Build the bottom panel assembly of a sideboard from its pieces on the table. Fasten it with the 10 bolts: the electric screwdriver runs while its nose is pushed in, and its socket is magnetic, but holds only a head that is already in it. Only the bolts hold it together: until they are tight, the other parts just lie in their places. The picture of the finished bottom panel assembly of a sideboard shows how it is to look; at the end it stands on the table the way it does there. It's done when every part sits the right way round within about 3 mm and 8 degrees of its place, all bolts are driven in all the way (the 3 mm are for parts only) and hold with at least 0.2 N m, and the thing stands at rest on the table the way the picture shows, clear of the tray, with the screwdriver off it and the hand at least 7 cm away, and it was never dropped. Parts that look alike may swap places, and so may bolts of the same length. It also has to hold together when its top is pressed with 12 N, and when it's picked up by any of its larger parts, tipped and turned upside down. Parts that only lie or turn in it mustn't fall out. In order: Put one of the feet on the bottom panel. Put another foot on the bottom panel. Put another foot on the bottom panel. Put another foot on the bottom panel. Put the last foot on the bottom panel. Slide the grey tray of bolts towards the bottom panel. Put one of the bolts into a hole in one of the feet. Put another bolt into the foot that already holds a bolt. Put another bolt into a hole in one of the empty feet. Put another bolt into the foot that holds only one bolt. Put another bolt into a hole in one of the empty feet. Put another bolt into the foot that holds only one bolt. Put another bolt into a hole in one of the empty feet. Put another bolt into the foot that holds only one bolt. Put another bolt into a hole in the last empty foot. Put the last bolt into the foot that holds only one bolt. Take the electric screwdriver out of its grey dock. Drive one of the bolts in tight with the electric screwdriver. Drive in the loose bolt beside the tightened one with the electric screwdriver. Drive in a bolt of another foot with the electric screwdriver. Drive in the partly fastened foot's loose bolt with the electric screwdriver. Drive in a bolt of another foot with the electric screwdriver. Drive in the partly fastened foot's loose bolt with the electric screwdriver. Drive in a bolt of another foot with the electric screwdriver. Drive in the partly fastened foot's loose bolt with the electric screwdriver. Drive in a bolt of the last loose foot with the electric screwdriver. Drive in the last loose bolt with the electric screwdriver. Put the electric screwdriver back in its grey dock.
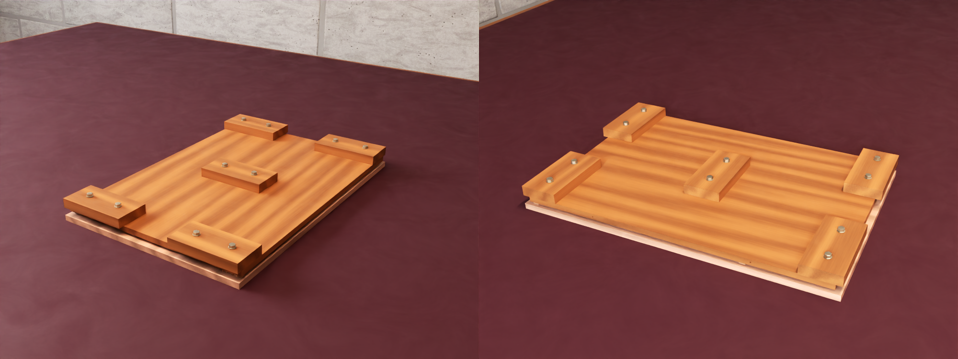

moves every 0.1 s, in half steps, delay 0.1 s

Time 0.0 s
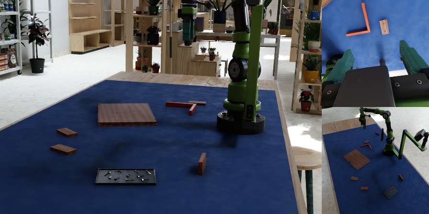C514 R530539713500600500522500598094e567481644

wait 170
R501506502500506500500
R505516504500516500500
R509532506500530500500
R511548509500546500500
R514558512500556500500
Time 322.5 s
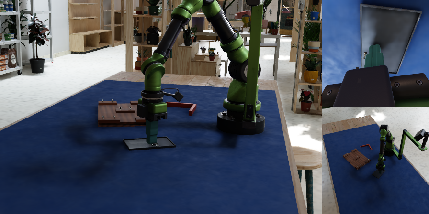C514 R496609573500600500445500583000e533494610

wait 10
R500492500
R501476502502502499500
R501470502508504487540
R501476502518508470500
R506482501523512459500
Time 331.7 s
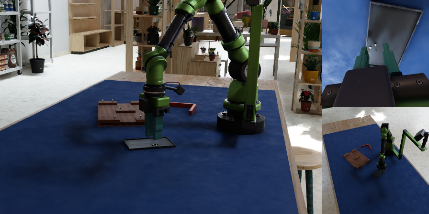C514 R497604571500600500441500581024e536492611

R499518498
R500512500
R500508500
hold
hold
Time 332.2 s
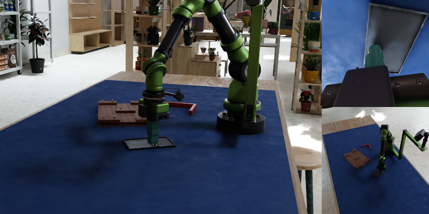C514 R497608571500600500441500581000e534494609

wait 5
R500502500
hold
R498502504
R495502511
R494504512
R494504512
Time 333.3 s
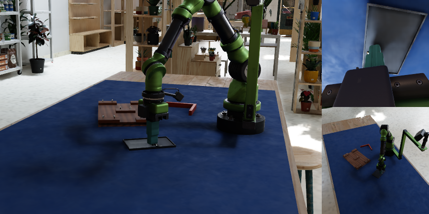C514 R496609572500600500441500581000e533494610

hold
R500502503
hold
hold
hold
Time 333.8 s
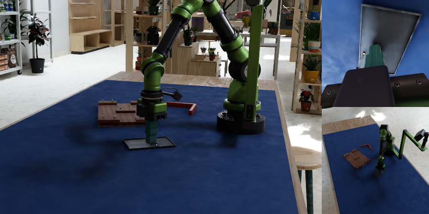C514 R495609573500600500441500581000e533494610

hold
hold
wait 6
R501498502
R503480500503500498500
R502466499509502489540
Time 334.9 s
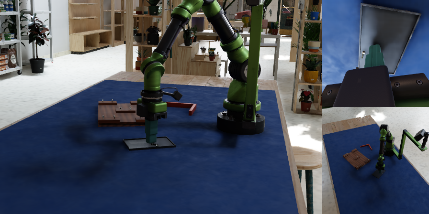C514 R496607573501600501441500581000e534493611

R502470499519508472500
R506480501527512456500
R507484500532512448500
R507486500532512448500
R507490500530512446500
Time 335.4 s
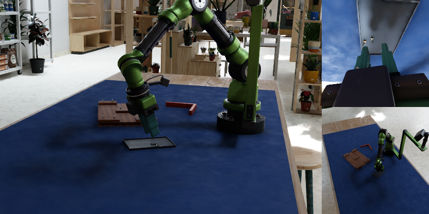C514 R497600573539589523449500586040e522506603

R507492500528512446500
R504494499526510450500
R503498498522510455500
R503514498514508468500
R500528500507504483500
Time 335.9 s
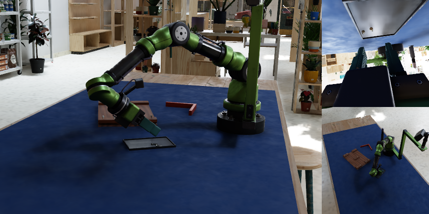C514 R498600573574558534458500591040e511530594

R500522503504502492500
R501510502
hold
hold
hold
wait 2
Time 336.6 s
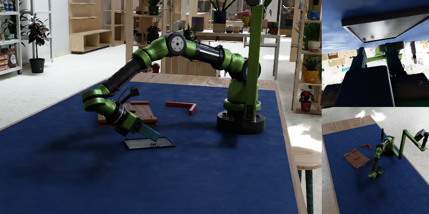C514 R498603573576555534459500591040e509534593

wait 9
R500500500500500500471
hold
hold
hold
hold
hold
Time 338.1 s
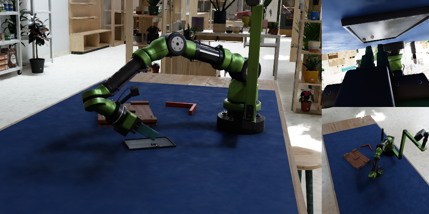C514 R498603573576555534459500591011e509534593

hold
R500510500
R499522498
R499522498
R500516500500500500489
R500508500
